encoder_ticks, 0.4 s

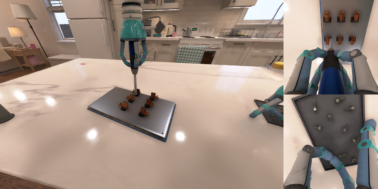R joints 32 65 -37 92 70 -84 -158, 442 -448 9, 0 0 -100, -100 -6 0, 0, tips 0 -5 110, 84 0 118, 0 6 110, -76 0 121. L joints 87 28 -72 73 -90 90 -94, 518 64 161, -2 -1 -100, -91 -41 2, 23, tips 0 19 122, 18 0 122, 0 -18 121, -19 0 121. Torso joints 411. Base. Camera 165 7 261, 83 7 -56, 8 -100 0
2412,2791,1624,3094,2845,1091,252,0,0,-5,110,84,0,118,0,6,110,-76,0,121,3040,2362,1230,2876,1019,3068,980,23,0,19,122,18,0,122,0,-18,121,-19,0,121,411,0,0,2048

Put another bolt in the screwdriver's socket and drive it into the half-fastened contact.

2412,2790,1624,3092,2846,1093,249,0,0,-2,107,84,0,118,0,-1,105,-76,0,121,3039,2367,1231,2885,1019,3069,985,8,0,-8,105,-19,2,90,-1,19,89,19,2,87,410,0,0,2048
